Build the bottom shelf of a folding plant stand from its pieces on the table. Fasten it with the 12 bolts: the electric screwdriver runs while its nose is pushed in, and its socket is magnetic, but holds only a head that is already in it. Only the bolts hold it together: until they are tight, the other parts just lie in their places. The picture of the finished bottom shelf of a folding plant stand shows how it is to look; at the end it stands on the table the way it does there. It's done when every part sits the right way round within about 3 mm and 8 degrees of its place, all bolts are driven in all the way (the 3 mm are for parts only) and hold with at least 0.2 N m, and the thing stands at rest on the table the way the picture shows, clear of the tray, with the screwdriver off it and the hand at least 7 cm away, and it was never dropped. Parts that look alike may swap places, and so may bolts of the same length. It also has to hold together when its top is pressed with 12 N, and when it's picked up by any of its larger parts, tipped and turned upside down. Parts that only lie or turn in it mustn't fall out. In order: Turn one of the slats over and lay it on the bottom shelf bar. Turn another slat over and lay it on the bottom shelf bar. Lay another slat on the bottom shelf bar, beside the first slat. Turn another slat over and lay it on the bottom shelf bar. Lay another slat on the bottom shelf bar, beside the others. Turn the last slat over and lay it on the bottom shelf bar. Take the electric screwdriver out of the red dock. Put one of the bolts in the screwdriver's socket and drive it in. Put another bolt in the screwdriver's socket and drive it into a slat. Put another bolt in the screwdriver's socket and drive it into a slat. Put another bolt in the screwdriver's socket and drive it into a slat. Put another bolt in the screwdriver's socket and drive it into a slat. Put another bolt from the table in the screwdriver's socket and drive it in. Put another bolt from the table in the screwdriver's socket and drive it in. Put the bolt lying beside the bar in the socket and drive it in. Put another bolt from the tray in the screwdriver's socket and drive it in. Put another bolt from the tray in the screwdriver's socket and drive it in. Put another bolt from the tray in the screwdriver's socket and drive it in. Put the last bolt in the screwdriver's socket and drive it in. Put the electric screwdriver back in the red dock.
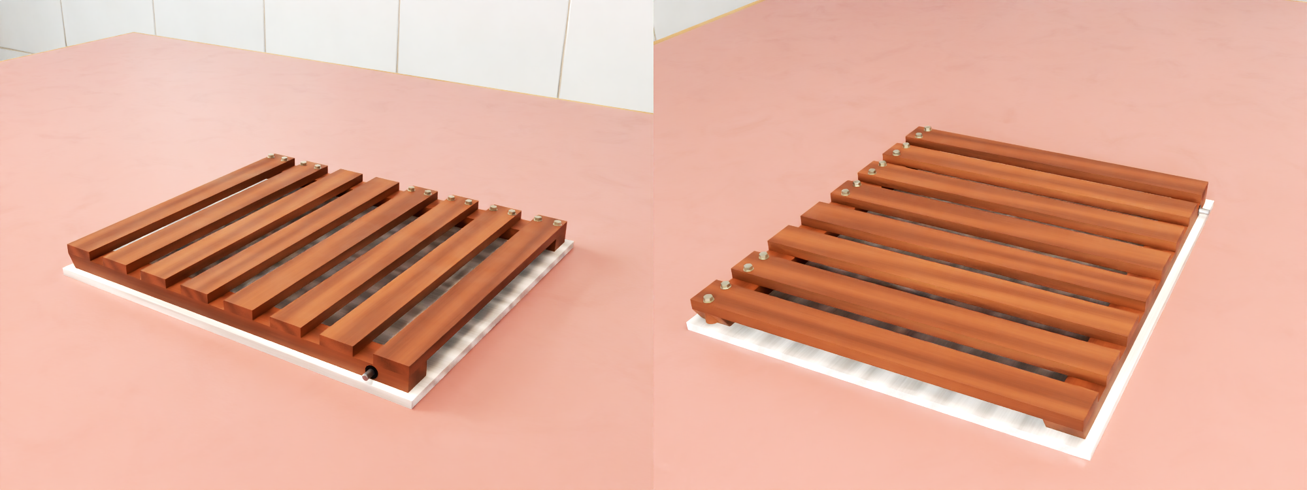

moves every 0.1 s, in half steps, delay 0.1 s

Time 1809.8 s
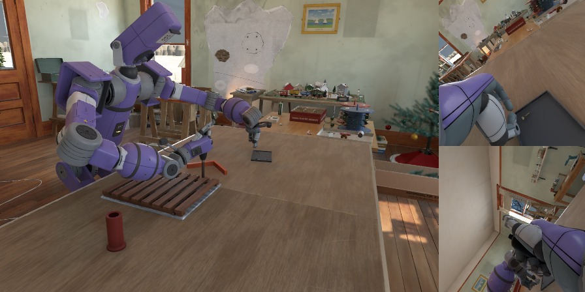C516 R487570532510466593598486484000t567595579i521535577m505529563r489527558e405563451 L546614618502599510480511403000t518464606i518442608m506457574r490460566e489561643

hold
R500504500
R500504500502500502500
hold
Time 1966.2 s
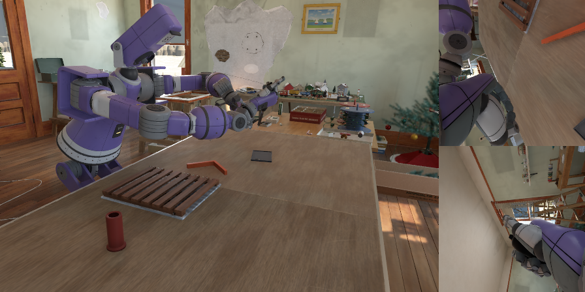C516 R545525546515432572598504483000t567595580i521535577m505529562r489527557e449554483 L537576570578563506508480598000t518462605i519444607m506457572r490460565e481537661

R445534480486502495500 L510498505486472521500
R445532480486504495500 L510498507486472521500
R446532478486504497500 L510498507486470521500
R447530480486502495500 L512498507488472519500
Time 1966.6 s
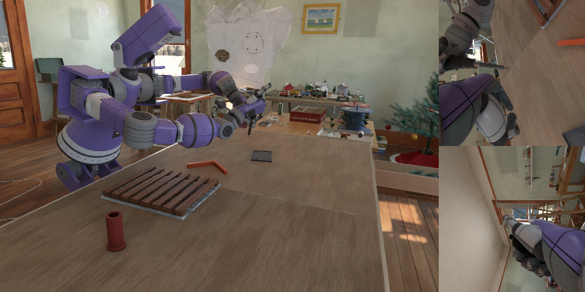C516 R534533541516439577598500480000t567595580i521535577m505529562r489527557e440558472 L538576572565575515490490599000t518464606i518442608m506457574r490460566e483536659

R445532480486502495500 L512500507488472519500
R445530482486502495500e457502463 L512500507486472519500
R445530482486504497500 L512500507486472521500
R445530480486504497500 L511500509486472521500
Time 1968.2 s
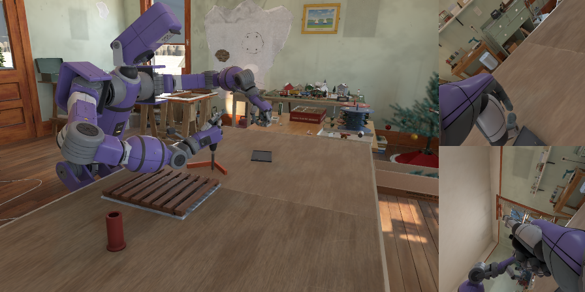C516 R497560527519463591595485473000t567595580i521535577m505529562r489527557e407562452 L545577579499600507418495557000t518464606i518442608m506457574r490460566e487535654

R500516502 L501514508496464504500
R500510502 L497516508498464502500
L495516508500462500500
L497518508502462500500
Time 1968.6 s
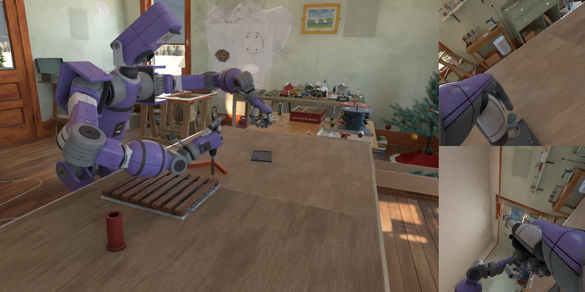C516 R497565527519464591595485474000t567595580i521535577m505529562r489527557e408564452 L545580580494600501406494533000t518464606i518442608m506457574r490460566e487536653

L497518508500464500500e507498490
L497518508500464500500
R500498500498500500500 L497516508500462500500
L495518508500462500500
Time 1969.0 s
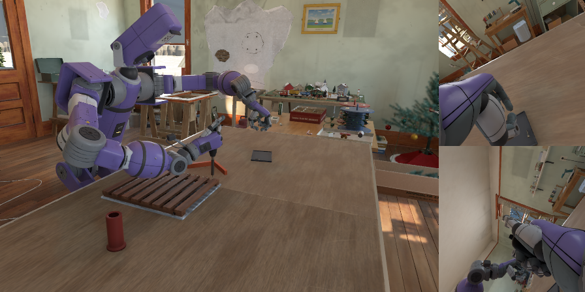C516 R497565528519464591595485474000t567595580i521535577m505529562r489527557e408565452 L545584582494600500400494506000t518464606i518442608m506457574r490460566e488537651

L497518508502464500500
L497518508502464500500
L497518508500462500500
L497518508500462500500e512500481
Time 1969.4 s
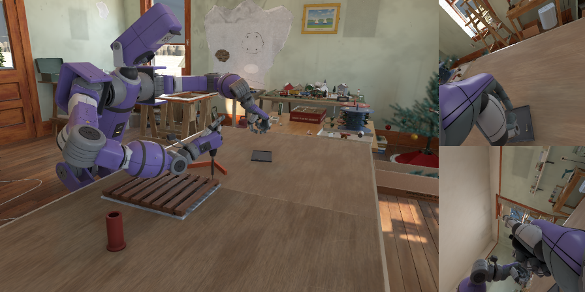C516 R497565528519464591595484474000t567595580i521535577m505529562r489527557e408565452 L544588583494600499402494482000t518464606i518442608m506457574r490460566e490538648

L497518508500464500500
L497516508500464500500
L497516508500462500500
L496518506502462500500
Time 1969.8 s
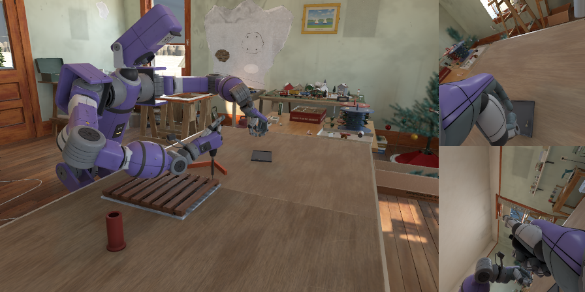C516 R497565527519464591595484474000t567595580i521535577m505529562r489527557e408565452 L543592585495600496412493452000t518464606i518442608m506457574r490460566e493539644

L498518506502464500500
L496518506500462500500
L498518506500462500500
L497518508500464500500e508504479
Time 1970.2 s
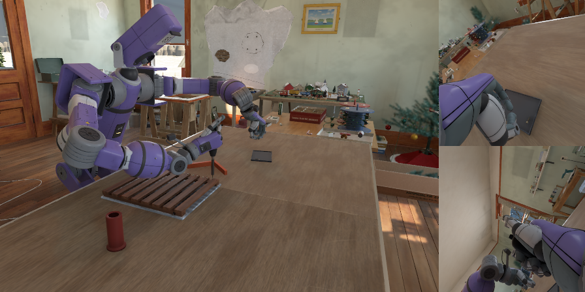C516 R497565527519464591595484474000t567595580i521535577m505529562r489527557e408565452 L543596586496600495429494430000t518464606i518442608m506457574r490460566e495541639

L495518508500464500500
L495516508500462500500
L495520508502462502500
L496520506500464500500e508498479
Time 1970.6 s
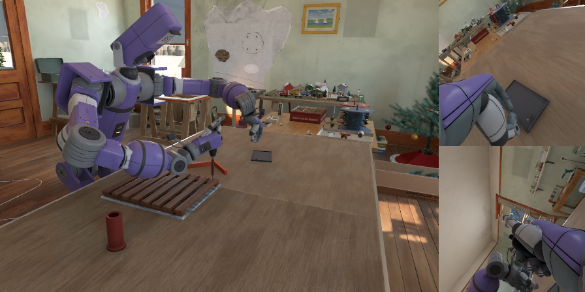C516 R497565528519464591595484474000t567595580i521535577m505529562r489527557e408565452 L542599588497600494448493415000t518464606i518442608m506457574r490460566e496543635

L496522506500464500500
L498532506500468500500
L498550504500478500500
L500550502500488500500e503518488
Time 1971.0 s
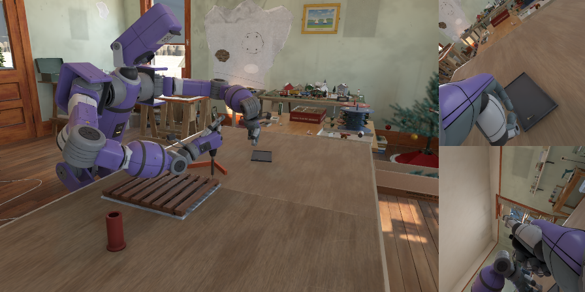C516 R497565528519464591595484474000t567595580i521535577m505529562r489527557e408565452 L541604589498600494474493404000t518464606i518442608m506457574r490460566e498545631

L502540502
L502524500
hold
hold
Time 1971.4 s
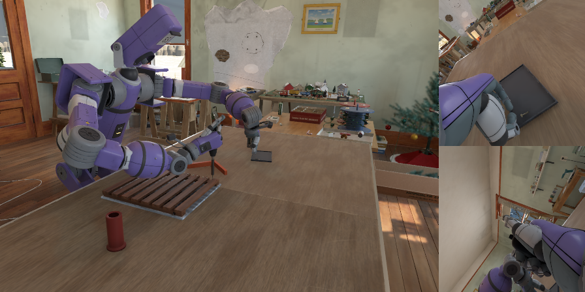C516 R497565528519464591595484474000t567595580i521535577m505529562r489527557e408565452 L542614590499600493482493402000t518464606i518442608m506457574r490460566e498548629

L498500500
hold
hold
hold
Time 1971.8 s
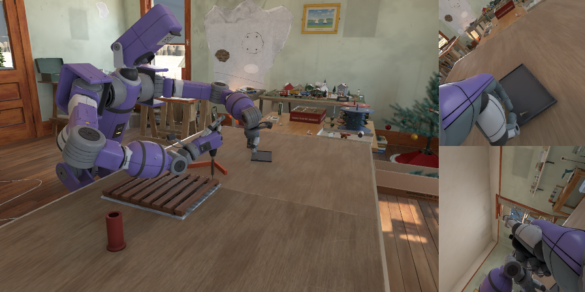C516 R497565528519464591595484474000t567595580i521535577m505529562r489527557e408565452 L541614590499600493481493402000t518464606i518442608m506457574r490460566e498548629

hold
hold
hold
hold
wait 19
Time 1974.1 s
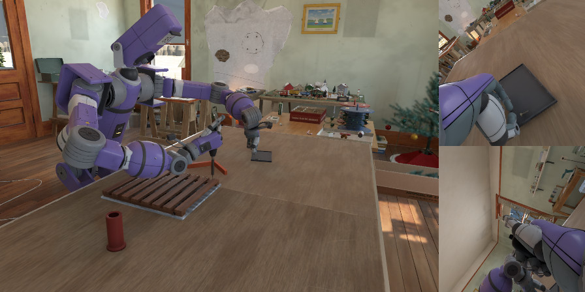C516 R497565528519464591595484474000t567595580i521535577m505529562r489527557e408565452 L541614590499600493481493402000t518464606i518442608m506457574r490460566e498548629

hold
hold
hold
hold
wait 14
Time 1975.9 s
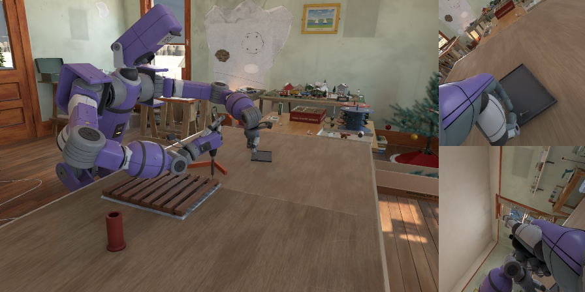C516 R497565528519464591595484474000t567595580i521535577m505529562r489527557e408565452 L541614590499600493481493402000t518464606i518442608m506457574r490460566e498548629

hold
hold
hold
hold
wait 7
